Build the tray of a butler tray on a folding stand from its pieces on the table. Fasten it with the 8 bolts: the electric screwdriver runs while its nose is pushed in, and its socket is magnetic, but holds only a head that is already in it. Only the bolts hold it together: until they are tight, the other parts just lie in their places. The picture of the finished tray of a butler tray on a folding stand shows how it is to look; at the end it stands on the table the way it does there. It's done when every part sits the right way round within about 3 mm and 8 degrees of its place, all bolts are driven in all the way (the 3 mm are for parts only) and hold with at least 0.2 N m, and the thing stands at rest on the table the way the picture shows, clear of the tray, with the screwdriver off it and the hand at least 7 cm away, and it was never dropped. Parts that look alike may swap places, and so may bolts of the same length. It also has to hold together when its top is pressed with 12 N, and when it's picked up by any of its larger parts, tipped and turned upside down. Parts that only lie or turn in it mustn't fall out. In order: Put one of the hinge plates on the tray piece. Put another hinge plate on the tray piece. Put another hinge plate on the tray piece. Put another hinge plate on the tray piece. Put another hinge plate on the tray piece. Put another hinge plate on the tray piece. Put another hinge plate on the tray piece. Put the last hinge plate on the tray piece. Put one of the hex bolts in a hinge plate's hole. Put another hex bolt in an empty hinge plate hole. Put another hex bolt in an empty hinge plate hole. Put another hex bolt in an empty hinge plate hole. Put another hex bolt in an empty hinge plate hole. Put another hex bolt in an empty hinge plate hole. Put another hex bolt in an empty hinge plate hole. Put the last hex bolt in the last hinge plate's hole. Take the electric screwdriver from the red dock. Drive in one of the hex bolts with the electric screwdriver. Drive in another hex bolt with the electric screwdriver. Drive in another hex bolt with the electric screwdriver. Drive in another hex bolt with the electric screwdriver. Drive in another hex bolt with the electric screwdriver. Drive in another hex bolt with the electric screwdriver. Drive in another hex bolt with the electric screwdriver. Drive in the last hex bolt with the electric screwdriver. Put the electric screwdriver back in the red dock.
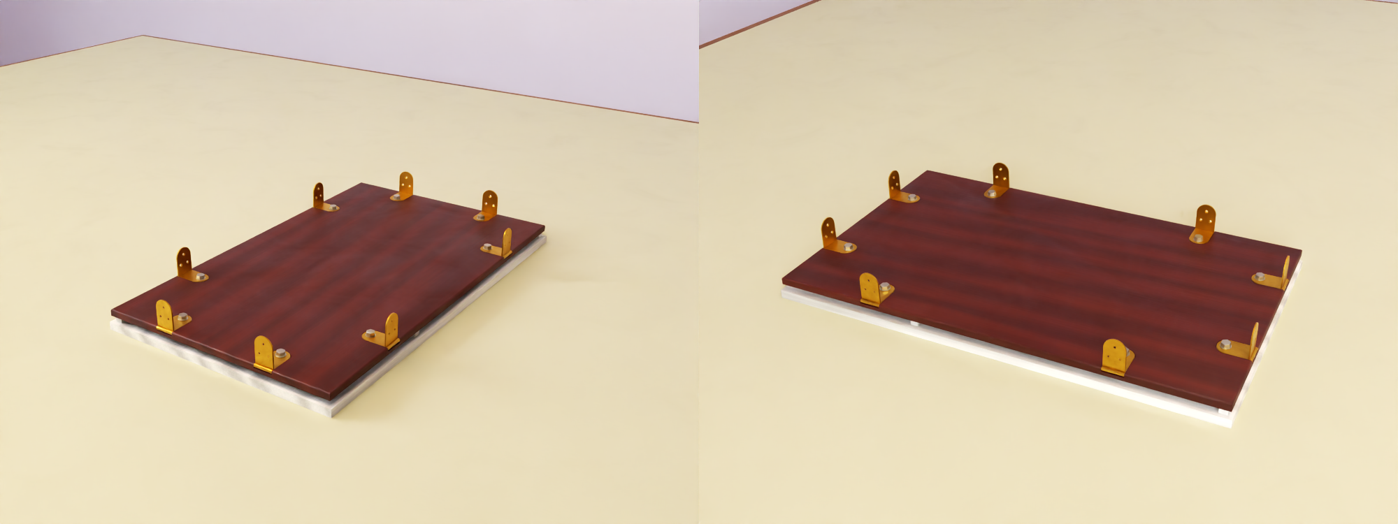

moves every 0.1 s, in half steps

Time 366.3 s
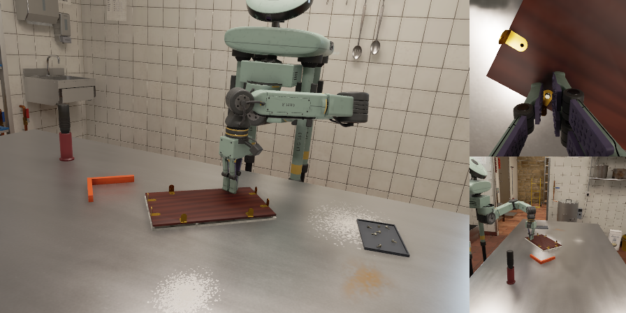C517 R507597484499600500437500423010e594538511

R499476498
R503456497
R517446490500498500500
R548446474502494499500
R572458459502492499500
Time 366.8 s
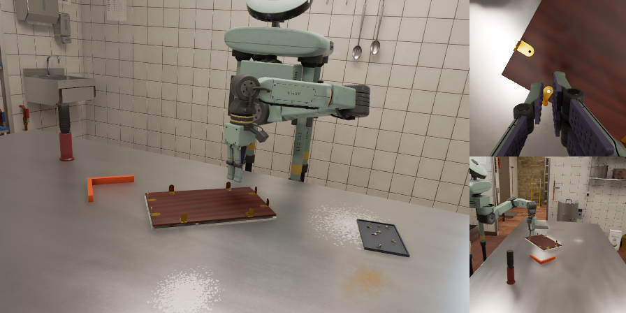C517 R511586481499600500438500421010e596533515

R585474451500490500500
R586488448500490500500
R588498447500490500500
R584504452499492498500
R586504453499492498500e522516525
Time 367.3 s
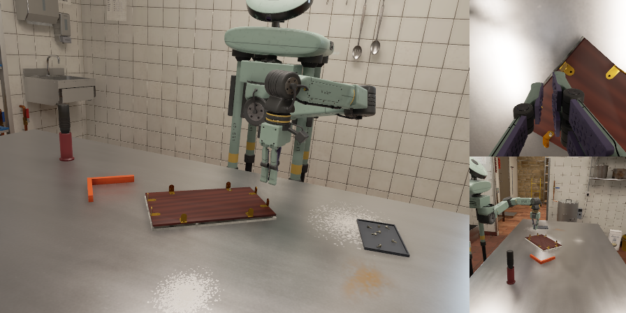C517 R534583468499600501445500416010e604534525

R591502453499490498500
R595498449499490498500
R595496447499490498500
R594500445499490498500
R594502445499490498500
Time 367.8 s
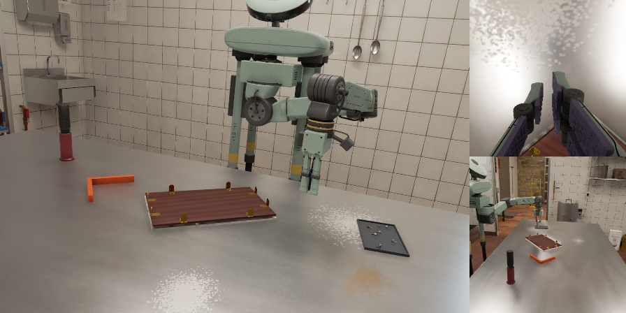C517 R559583454499600501453500412010e608537529

R590502451499492498500
R588502452497492499500
R586504453497490499500
R584506453499490498500
R575514453499492498500
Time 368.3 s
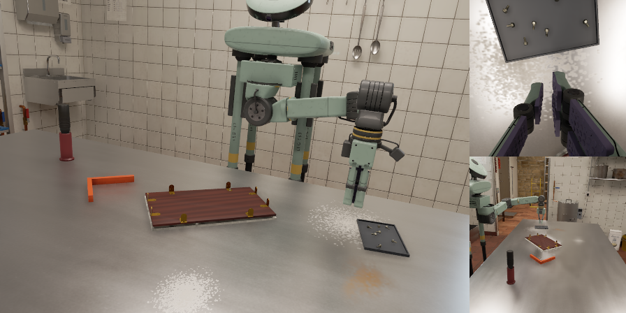C517 R583583442499600501460500408010e607538527

R567522455499492498500
R561530460497492499500
R553534467497494499500
R540534476499494498500
R523526483
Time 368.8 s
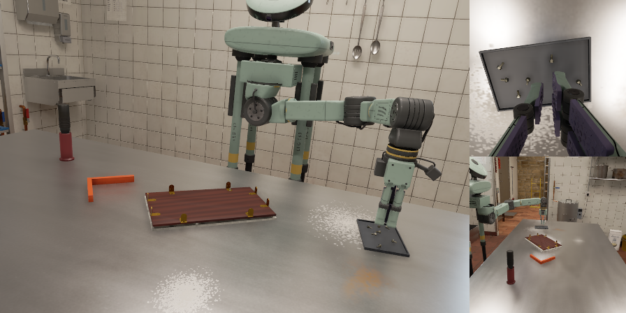C517 R598591433499600501467501406010e604542522

R509514490
hold
hold
R500500500
hold
hold
